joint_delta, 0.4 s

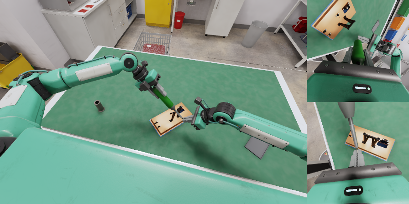R joints 52 49 -82 118 -115 47 -11, 468 -78 162, 13 59 -80, 98 -21 0, 2. L joints 60 47 -69 113 100 -62 53, 499 70 298, -11 -69 -71, 0 -72 70, 33. Torso joints 754. Base. Camera 126 17 774, 56 13 -82, 23 -97 0

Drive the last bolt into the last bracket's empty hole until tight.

R502496502504497505508498 L499501501500503501498490
